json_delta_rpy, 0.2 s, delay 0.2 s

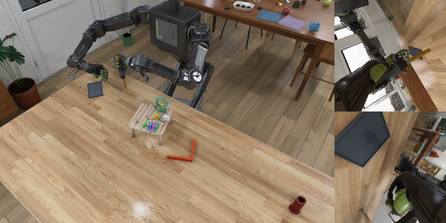R 479 -182 878, -6 91 -42, -86 -26 -43, 0, tips 18 39 106, 19 52 108, 7 44 69, -10 41 62, -22 40 56. L 541 -37 1062, 62 -69 -38, 78 61 16, 0, tips 65 -96 79, 21 -30 72, 5 -28 61, -11 -27 55, -27 -34 64. Base. Camera 1253 895 1890, -55 -43 -71, -60 80 -2

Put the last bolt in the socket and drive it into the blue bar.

{"right": {"position": {"x": -3.4, "y": 7.3, "z": 9.7}, "rotation": {"roll": 4.8, "pitch": 4.7, "yaw": -4.2}}, "left": {"position": {"x": -20.8, "y": -32.8, "z": 1.3}, "rotation": {"roll": -2.3, "pitch": 0.4, "yaw": -2.7}}}
